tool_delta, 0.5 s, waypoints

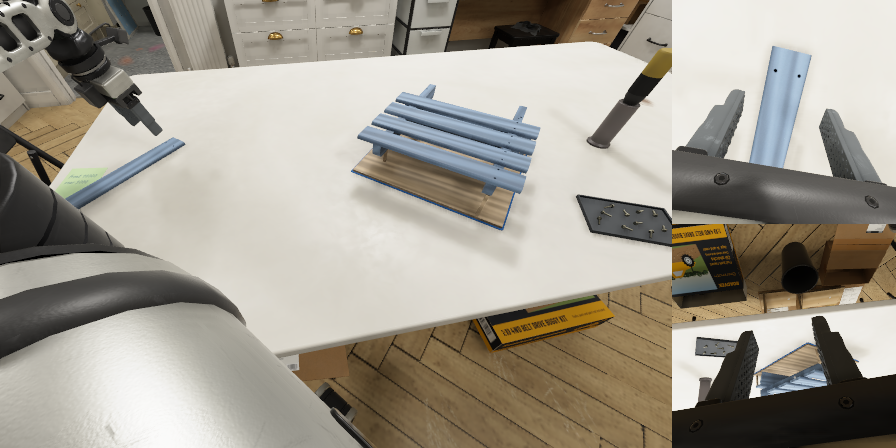R 446 211 -7, -18 87 47, -94 0 -35, 47. L -410 320 560, 13 97 22, 86 0 -52, 66. Base. Head 39 49. Camera 395, 0 76 65, 100 0 0

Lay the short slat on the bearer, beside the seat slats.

L481500557500500500490
